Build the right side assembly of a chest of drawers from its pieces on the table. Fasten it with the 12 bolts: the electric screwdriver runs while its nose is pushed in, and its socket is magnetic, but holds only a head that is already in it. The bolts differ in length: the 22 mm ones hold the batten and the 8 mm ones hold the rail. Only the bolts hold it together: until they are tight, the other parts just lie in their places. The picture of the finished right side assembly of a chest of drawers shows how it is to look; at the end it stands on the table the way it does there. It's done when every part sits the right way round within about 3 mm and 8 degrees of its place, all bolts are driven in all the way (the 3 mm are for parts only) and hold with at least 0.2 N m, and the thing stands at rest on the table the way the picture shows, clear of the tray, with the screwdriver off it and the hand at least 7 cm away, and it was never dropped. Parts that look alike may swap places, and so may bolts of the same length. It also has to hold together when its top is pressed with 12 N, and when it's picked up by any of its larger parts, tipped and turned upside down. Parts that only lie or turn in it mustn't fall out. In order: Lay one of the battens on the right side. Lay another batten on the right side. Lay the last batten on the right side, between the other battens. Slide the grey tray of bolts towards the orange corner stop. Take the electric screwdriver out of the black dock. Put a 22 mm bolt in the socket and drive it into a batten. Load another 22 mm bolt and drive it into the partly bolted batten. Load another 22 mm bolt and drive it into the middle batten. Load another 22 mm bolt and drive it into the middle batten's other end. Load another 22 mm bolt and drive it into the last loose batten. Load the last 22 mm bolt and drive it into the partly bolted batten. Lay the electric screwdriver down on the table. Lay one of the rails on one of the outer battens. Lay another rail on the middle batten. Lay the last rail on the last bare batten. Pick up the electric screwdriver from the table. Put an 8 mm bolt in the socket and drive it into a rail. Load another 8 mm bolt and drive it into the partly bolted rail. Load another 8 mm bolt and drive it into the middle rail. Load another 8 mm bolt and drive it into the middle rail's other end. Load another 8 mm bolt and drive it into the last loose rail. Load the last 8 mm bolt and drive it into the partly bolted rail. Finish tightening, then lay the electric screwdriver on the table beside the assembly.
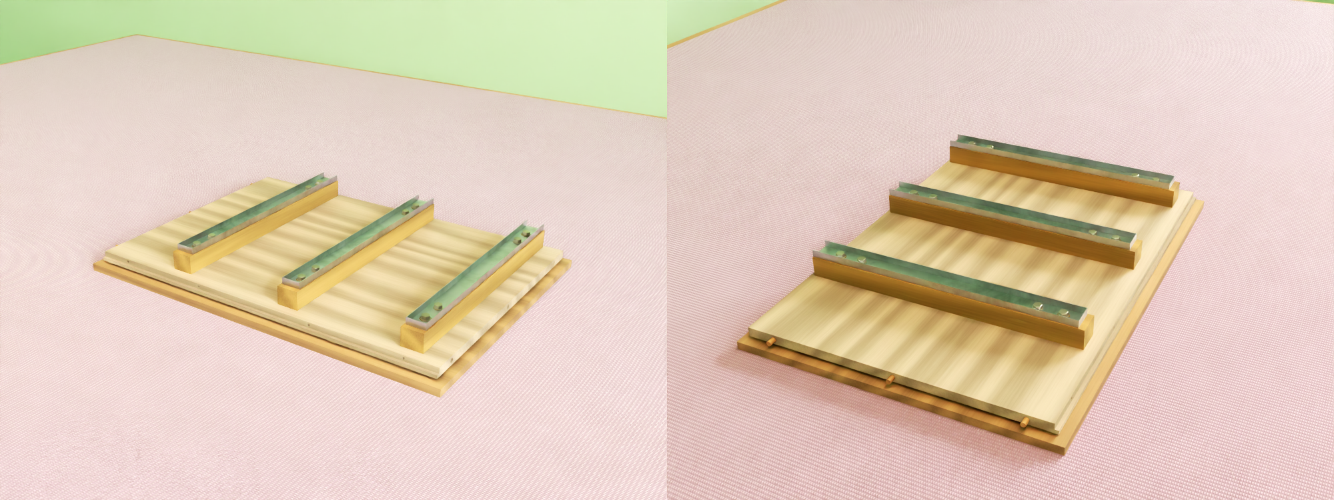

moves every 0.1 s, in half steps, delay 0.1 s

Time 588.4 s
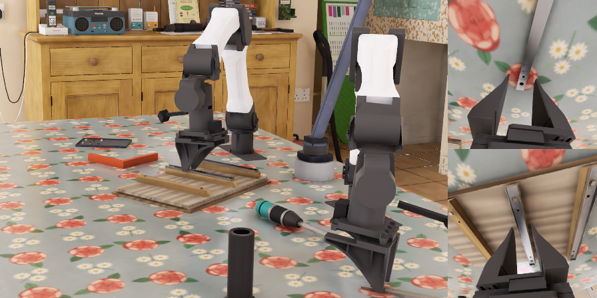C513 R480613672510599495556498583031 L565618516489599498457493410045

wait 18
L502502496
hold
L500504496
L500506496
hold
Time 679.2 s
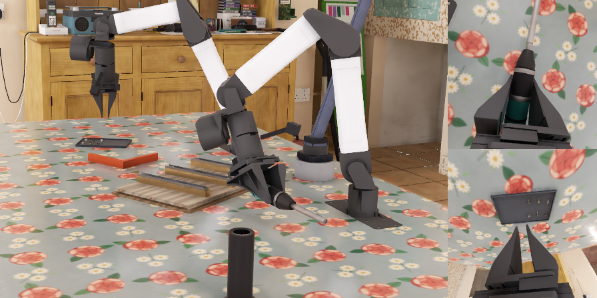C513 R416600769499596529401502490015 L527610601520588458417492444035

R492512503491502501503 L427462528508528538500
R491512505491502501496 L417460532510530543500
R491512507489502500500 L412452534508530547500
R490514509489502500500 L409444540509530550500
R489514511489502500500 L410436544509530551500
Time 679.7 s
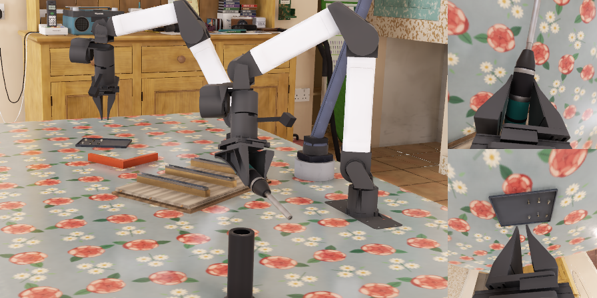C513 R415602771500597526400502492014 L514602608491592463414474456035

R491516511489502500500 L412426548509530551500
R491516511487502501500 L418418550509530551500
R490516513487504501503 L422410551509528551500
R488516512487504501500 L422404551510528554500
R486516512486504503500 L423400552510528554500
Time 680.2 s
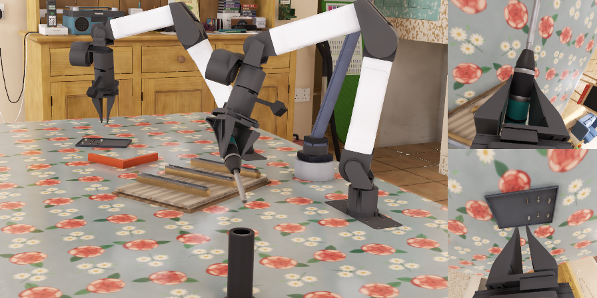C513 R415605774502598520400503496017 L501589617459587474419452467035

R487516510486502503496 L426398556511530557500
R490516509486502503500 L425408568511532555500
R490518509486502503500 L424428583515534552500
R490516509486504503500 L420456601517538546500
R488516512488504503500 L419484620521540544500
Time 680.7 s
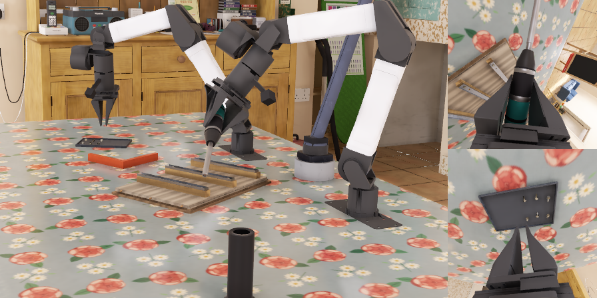C513 R414608777502599513400502499013 L491576629433574490430433475035

R488514512488504503500 L421496634524544541500
R488514512488502502500 L424494644528546542500
R489514511488502502500 L433484648531548546500
R490514509488502502500 L443474650532548548500
R492514508490502502500 L454470650532548548500
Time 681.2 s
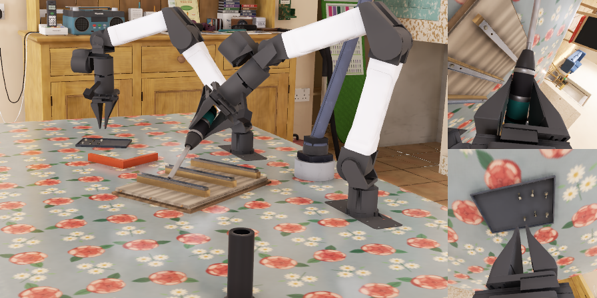C513 R412610780502600507400502502013 L483582651425564517434427484035

R492514508490502502503 L460464650533548549500
R492514508490502502500 L469458650533548549500
R495516507490502502496 L481452646535548550500
R495516507 L494442641537548551500
R496514505492500503500 L506436635537548551500
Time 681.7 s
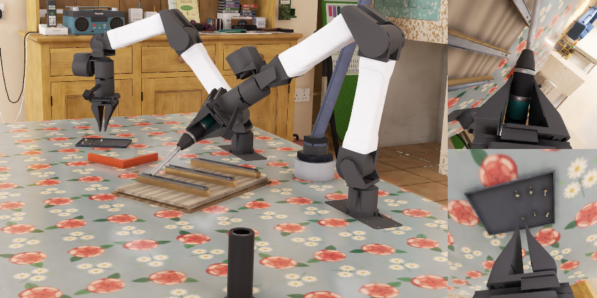C513 R412613782502600502400502505012 L482586675425548546442419491035

R495514502 L513426632539546551500
R493514501 L519416630543542553500
R494512499 L520404632546538556500
R496512500 L521392635551534559500
R496510500497500503500 L525384630556530558500
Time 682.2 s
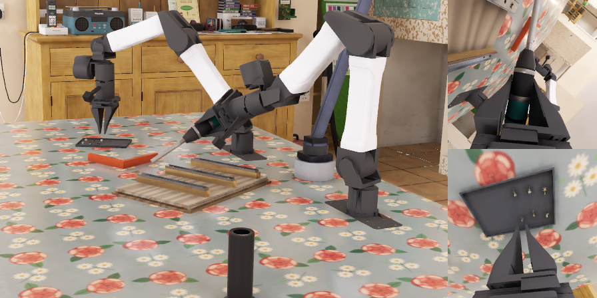C513 R411615783501600500400501505012 L488585697434528570453412491035

R497512501 L533378621560528558500
L539378603561524556500
R496510500 L542382585559518551500
L536394559554510542500
R498508499 L525410534
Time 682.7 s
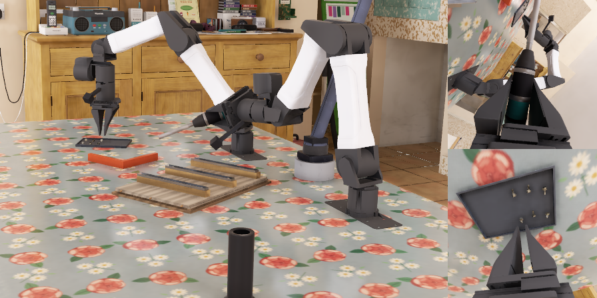C513 R411616783501600500400501506012 L495580718445499583468408478035

R498508499 L510434513531496524500
L496460498518492514500
R496506498 L491472492511490509500
R498506499
R498506499498498499500 L492470492
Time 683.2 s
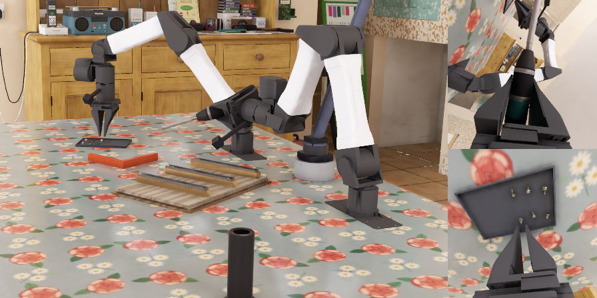C513 R411616783501600500400501506012 L497578721445490583472409471035

L495468496
L497468497509496510500
hold
hold
hold
hold
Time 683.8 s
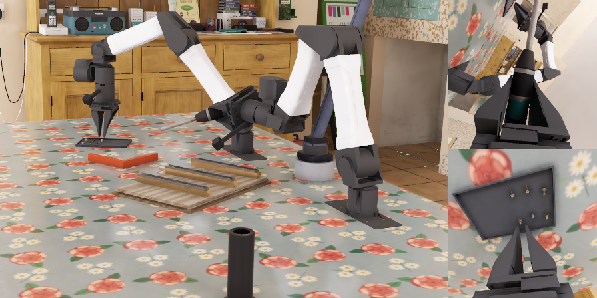C513 R411617783501600500400501506012 L497578720444490582472409470035

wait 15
R501504494
R500508489
R498516488
R499522491
R496520494
hold
hold
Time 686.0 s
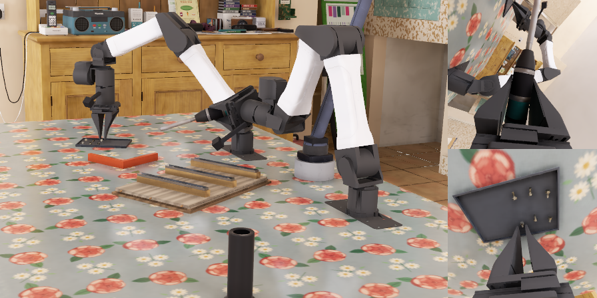C513 R412619782502600499400502505012 L497578720444490582472409470035

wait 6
R499500497
R502498496
hold
R502498496497500501497
R499498497499500502509
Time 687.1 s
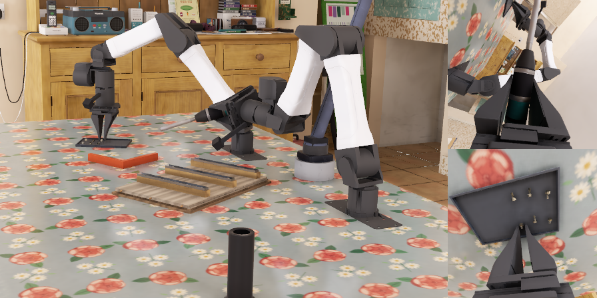C513 R411619782501600500400501505009 L497578720444490582472409470035

R499496497499500502497
R497496497499500502497
hold
R499498497499502502497
hold
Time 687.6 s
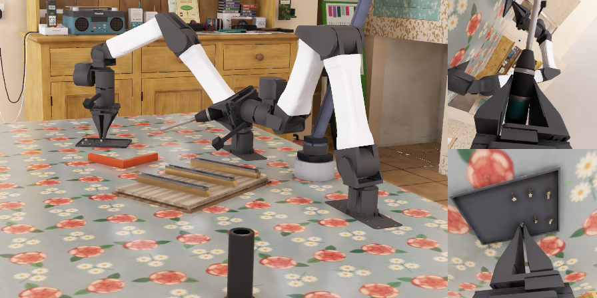C513 R411619782501600500400501505005 L497578720444490582472409470035

hold
hold
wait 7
R498492499498500499497
R497484503499502502500
R496474500499500502500
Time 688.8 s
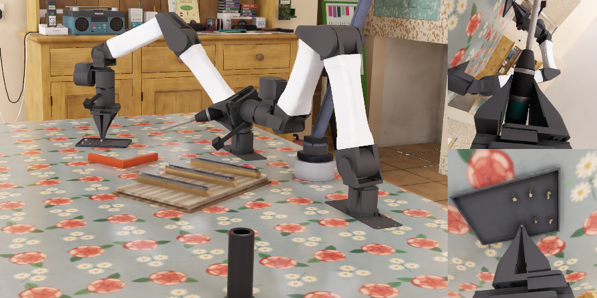C513 R411619782501600500400501505001 L497578720444490582472409470035

R499464491500494500500
R505456474500486500500
R512454451500476500500
R520462428498464499500
R522470414499454502500
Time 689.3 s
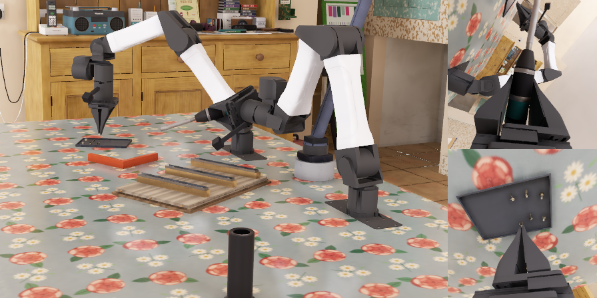C513 R410614780499600500400499501001 L497578720444490582472409470035

R525478406499448502500
R525480404498444504500
R527480405499442506500
R527482405499440506500
R531482407499440508500
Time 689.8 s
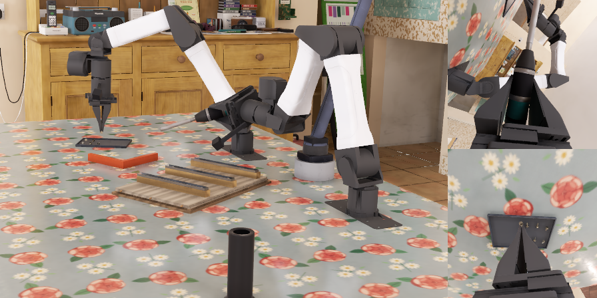C513 R414610762498600500404498472001 L497578720444490582472409470035

R535486413499442508500
R542486418499442508500
R546486422499442508500
R550486423499440508500
R551486426499440508500
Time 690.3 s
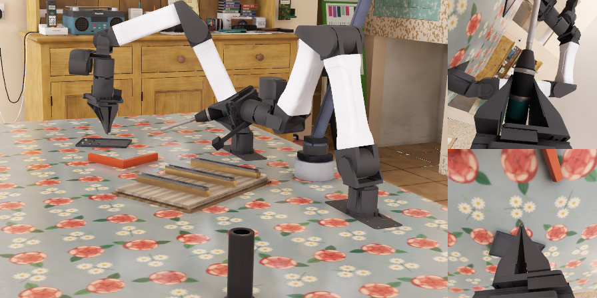C513 R422607745496600499419496441001 L497578720444490582472409470035

R553488427499440508500
R554486429497442507500
R555486432497442507500
R555486437497442507500
R558488440497442507500
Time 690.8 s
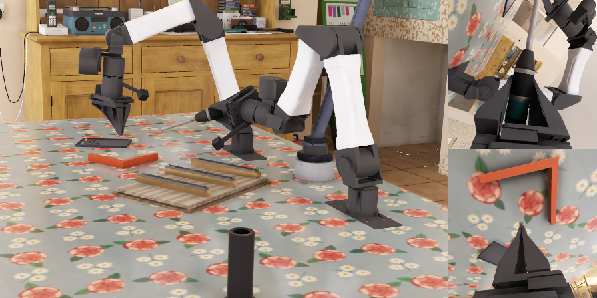C513 R432605731493600497445494417001 L497578720444490582472409470035

R558490444499442508500
R559492449499442508500
R558494455499442508500
R557492463498448506500
R555486473498456504500
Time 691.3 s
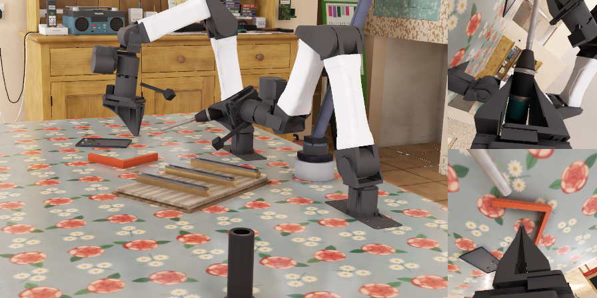C513 R444603720492599494477492403001 L497578720444490582472409470035

R547482481499468502500
R537480490
R527484498500492500500
hold
hold
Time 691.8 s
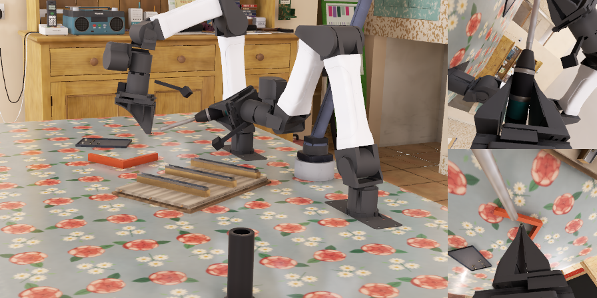C513 R452600716490599492496491400001 L497578720444490582472409470035

R506496502501500498500
hold
hold
hold
hold
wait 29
